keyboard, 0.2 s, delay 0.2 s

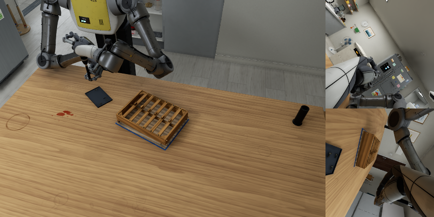R -376 876 1023, -24 29 -93, 96 -9 -28, 0, tips 19 45 122, 20 56 123, 7 49 68, -11 46 60. L -396 648 1088, -35 -16 92, 92 10 37, 0, tips 25 -82 121, 25 -85 102, 5 -35 63, -13 -33 58. Base. Camera 1816, -1 73 68, 100 1 0

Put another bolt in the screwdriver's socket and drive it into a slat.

R> f7 w1
